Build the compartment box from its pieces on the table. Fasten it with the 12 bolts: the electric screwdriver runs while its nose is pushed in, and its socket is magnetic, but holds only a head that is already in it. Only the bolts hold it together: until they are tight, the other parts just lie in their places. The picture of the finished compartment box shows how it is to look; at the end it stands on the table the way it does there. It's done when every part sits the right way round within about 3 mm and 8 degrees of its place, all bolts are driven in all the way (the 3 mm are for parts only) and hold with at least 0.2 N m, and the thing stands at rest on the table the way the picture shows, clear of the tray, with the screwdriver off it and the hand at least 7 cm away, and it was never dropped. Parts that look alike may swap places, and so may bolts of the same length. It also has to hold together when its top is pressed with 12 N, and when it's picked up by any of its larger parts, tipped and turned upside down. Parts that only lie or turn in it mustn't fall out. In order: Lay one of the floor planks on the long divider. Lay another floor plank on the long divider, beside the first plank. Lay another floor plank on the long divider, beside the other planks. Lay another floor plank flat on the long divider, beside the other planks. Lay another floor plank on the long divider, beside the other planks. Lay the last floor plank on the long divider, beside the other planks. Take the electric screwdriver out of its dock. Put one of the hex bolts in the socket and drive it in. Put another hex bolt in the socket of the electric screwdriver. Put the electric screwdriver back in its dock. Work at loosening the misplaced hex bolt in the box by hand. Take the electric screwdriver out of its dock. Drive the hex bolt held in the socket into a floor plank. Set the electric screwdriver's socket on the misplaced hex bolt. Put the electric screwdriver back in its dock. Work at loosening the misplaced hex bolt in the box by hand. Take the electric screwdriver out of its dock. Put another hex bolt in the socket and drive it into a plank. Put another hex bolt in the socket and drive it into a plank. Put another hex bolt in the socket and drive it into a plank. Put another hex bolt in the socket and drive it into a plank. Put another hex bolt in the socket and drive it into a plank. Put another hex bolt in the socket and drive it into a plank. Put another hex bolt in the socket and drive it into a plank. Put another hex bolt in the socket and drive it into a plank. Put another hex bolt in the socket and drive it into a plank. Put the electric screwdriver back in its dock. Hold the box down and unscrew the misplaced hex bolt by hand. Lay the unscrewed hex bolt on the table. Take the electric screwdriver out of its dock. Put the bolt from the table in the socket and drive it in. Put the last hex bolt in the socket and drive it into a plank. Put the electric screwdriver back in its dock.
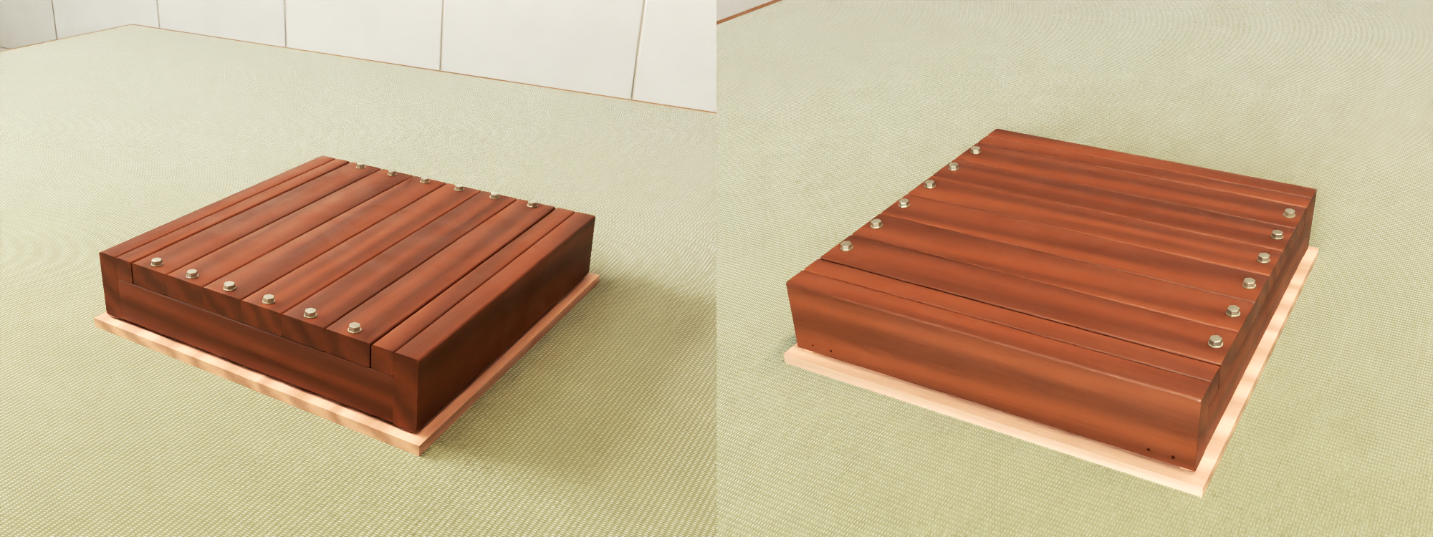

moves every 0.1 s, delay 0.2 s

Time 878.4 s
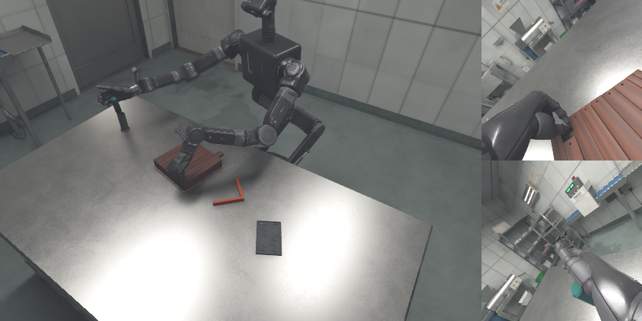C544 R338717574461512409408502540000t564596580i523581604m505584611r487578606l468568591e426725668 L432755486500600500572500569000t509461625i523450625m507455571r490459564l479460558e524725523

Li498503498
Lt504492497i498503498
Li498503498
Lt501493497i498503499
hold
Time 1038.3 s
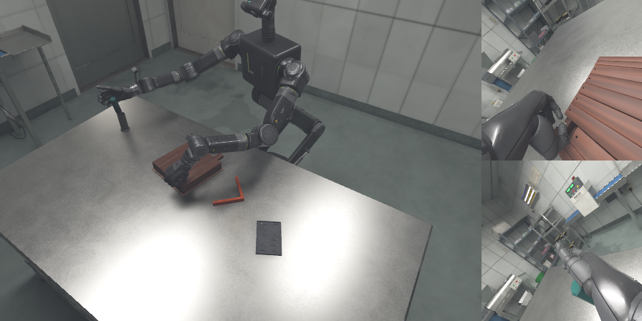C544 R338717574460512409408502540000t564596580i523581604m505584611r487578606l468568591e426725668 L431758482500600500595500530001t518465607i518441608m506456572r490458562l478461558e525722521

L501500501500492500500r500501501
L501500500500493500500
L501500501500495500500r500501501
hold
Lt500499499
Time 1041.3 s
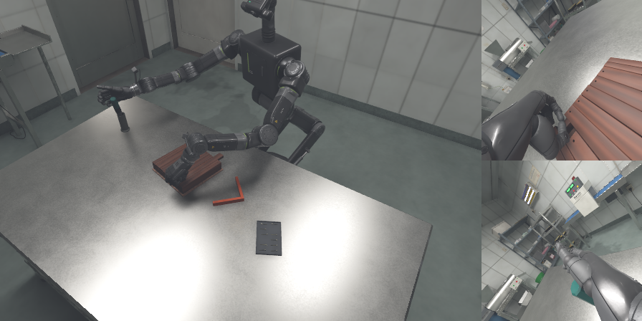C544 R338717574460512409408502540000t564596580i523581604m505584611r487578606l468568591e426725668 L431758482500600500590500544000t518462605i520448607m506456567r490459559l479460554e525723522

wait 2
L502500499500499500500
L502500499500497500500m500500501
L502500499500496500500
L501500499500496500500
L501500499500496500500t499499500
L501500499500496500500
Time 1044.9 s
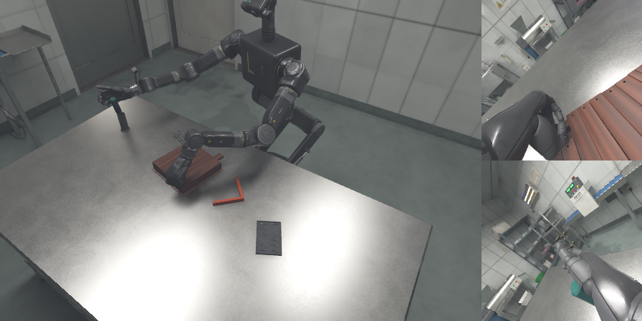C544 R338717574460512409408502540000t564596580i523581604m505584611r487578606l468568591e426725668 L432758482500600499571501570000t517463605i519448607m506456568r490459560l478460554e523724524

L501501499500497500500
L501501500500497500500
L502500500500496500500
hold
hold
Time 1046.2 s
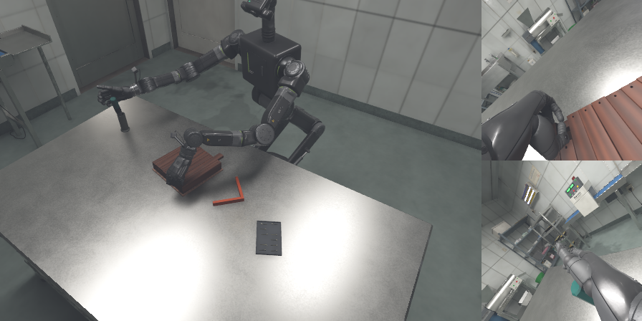C544 R338717574460512409408502540000t564596580i523581604m505584611r487578606l468568591e426725668 L432758482500600499564501577000t518463605i519448607m506456568r490459560l478460554e522725525

L501500500500496500500
L501500499500496500500
L501500499500497500500
L502500499500496500500
L501500499500496500500
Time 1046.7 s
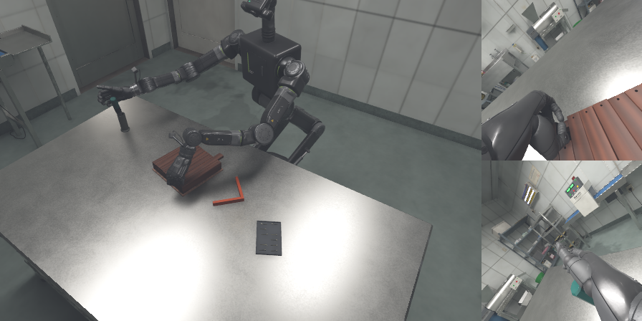C544 R338717574460512409408502540000t564596580i523581604m505584611r487578606l468568591e426725668 L432758482500600499559501580000t518463605i519448607m506456568r490459560l478460554e521724526

L501500500500496500500
L501500500500497500500
L501501500500497500500t500497499
L501501499501496500500
L501501499500496500500
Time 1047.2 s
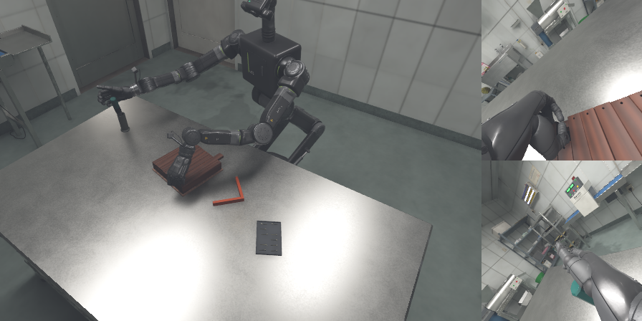C544 R338717574460512409408502540000t564596580i523581604m505584611r487578606l468568591e426725668 L432758482500600499554501584000t518463605i519448607m506456568r490459560l478460554e520724527

L501500499500496500500
L501501500500496500500
hold
hold
hold
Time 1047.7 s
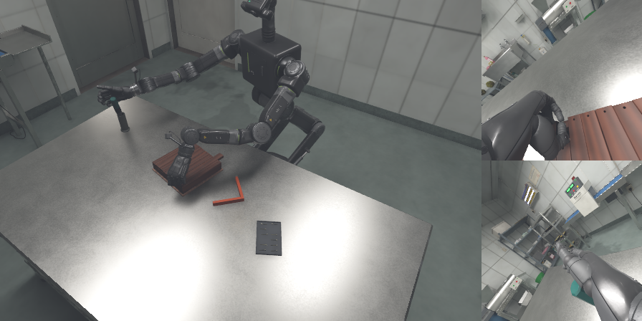C544 R338717574460512409408502540000t564596580i523581604m505584611r487578606l468568591e426725668 L432758482500600499548500587000t518463605i519448607m506456568r490459560l478460554e518724527

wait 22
Lt501497499
hold
hold
hold
hold
hold
hold
hold
Lt501497500
hold
Lt501499500i500501500
Lt500500499i500501500
Lt500501500i500499500
Lt500502500i500498500
L501500500t500503500i500497500
Lt500503501i500497500
Lt500504502i499496500
Lt500504501
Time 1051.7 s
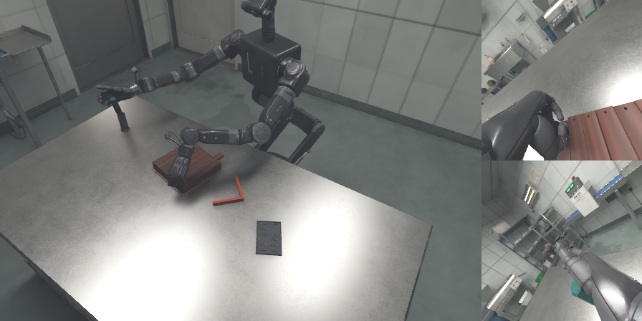C544 R338717574461512409408502540000t564596580i523581604m505584611r487578606l468568591e426725668 L432759481500600499547500588001t518466605i519445607m506456568r490459560l478460554e518724527

Lt500503500
hold
hold
Lt500499500
L501498500
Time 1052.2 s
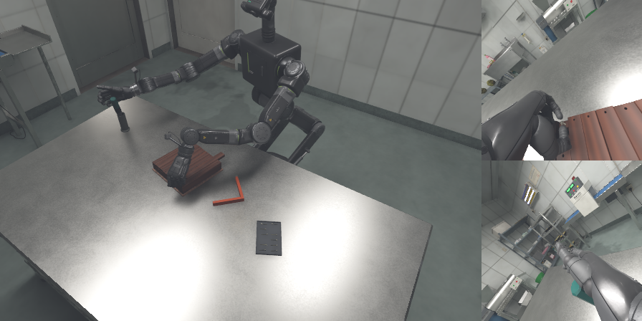C544 R338717574460512409408502540000t564596580i523581604m505584611r487578606l468568591e426725668 L432759481500600500547500588007t517470606i518442607m506456568r490459560l478460554e518724527

L501496500
L501494500500501500500t499506500i499491500m500500502r500500502l500500502
L500491501500503500500t500508502i499489501m500501504r500501504
L499488502500507500500t500505501r500501504
L497485503500511500500t500501500m500500504l500500502
L497484503500514500500r500500502
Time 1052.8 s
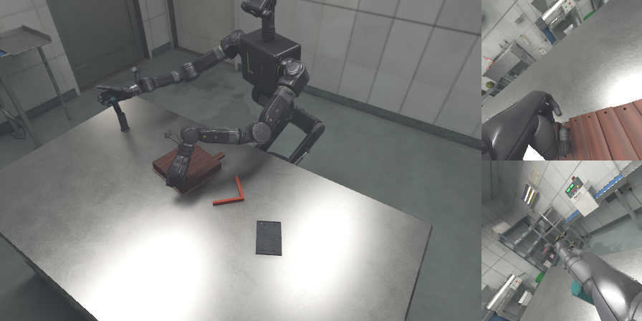C544 R338717574460512409408502540000t564596580i523581604m505584611r487578606l468568591e426725668 L432757482500600500549500587014t517475606i518434607m506456570r490459562l478460556e518724527

L497484504500516500500
L497486504500514501500
L498489504500511501500l501501502
L500493502500507500500
Ll501501501
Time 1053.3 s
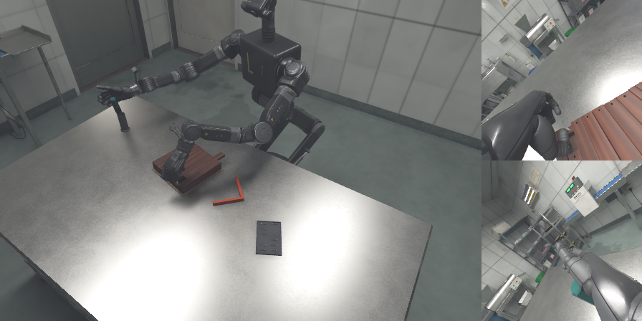C544 R338717574460512409408502540000t564596580i523581604m505584611r487578606l468568591e426725668 L429749483500600499569501572017t517476606i517431608m506456574r490460566l478460558e520721524

hold
hold
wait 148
R502499500
R503501500501500501500
R504503499502500502500
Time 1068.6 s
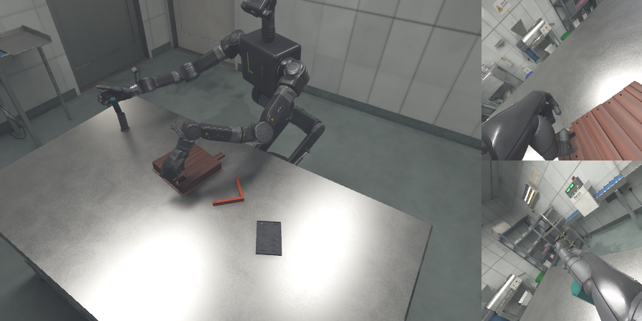C544 R338717574460512409408502540000t564596580i523581604m505584611r487578606l468568591e426725668 L429748484500600499572500569017t517476606i517431608m506456574r490460566l479461559e520721524

R505505498502499502500
R505506497502499502500
R506506497503500502500
R506505497503500502500
R506505497503499503500
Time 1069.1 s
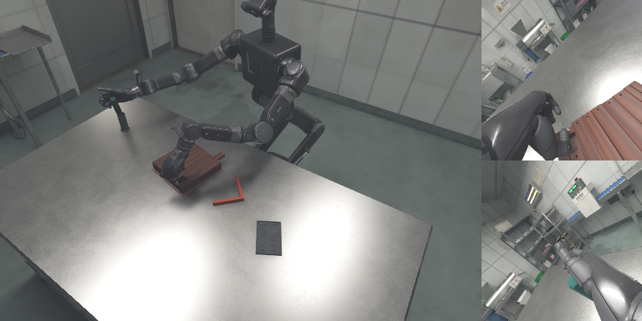C544 R339719573461514409408499539000t564596580i523581604m505584611r487578606l468568591e427726668 L429748484500600499572500569017t517476606i517431608m506456574r490460566l479461559e520721524

R505505498
R505504499502500502500
R504501499501500501500
hold
hold
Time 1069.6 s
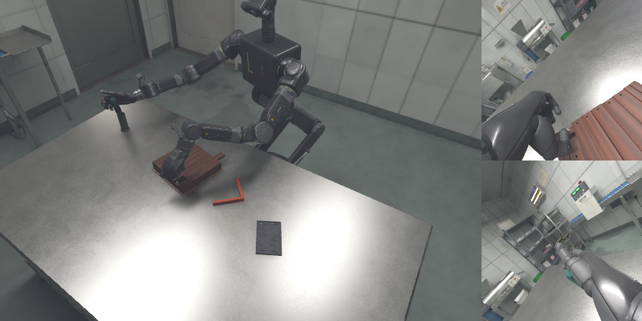C544 R341723572461516410408493539000t564596580i523581604m505584611r487578606l468568591e429729667 L429748484500600499572500569017t517476606i517431608m506456574r490460566l479461559e520721524

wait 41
R501499500i500490496m500490495r500490495l501493496
R500499498i500487493m500486492r501486492l501490493
R500499495i500487493m500487492r501487492l501490493
R499499495i500489491m500488490r501489491l500501501
R499500497i500491491m500490490r500491490
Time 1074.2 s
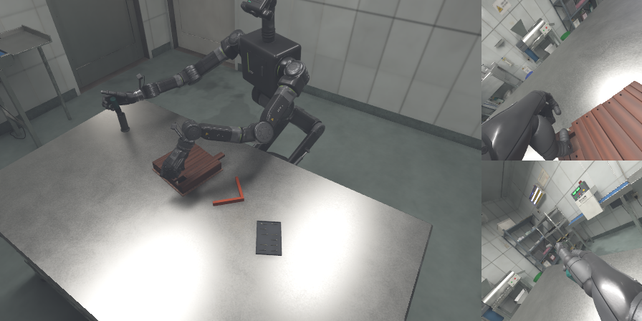C544 R341723571461517409408493539000t564596580i523572600m505574607r487569601l469562587e429729667 L429748484500600499572500569017t517476606i517431608m506456574r490460566l479461559e520721524

R499499499i499492490m500491489r500492489
R499499499i500494490m500493489r500494489
R499499499i500494490m500493489r500494489
R499499499i501494489m500493488r500494489
R499499499i500494489m500493488r500495491
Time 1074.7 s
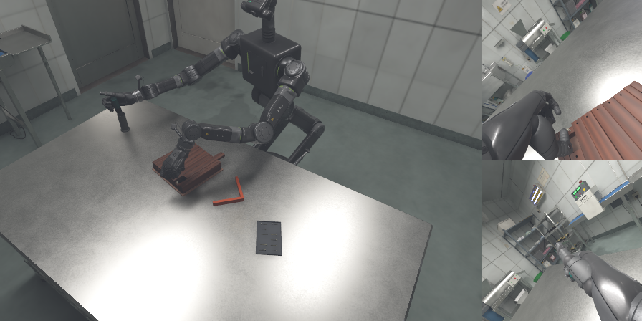C544 R340723570461517409408493539000t564596580i522557585m505558590r488554584l469563588e429728665 L429748484500600499572500569017t517476606i517431608m506456574r490460566l479461559e520721524

R499499500i500501501m500494488r500501502
R500499500i499500500m500500501r500500499l500498498
R500499500i500500499m500500499r500500499l500497498
Ri500500499m500500499r500500499
Ri500500498m500500498r500500498l501497498
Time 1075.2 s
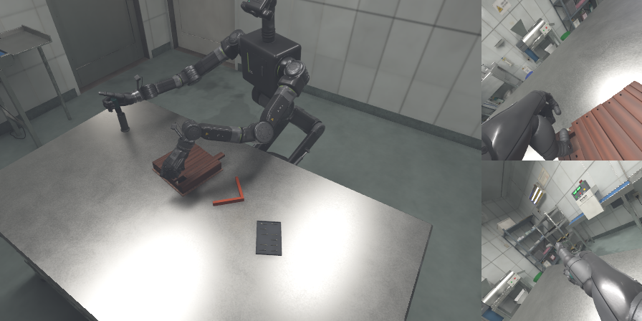C544 R339723569461517409408493538000t565596580i522552578m505549576r488549578l469562587e429728664 L429748484500600499572500569017t517476606i517431608m506456574r490460566l479461559e520721524

Rm500500498l501497498
Rl501497498
Ri500499498m500499497r500499498l500498498
hold
Rl500499499
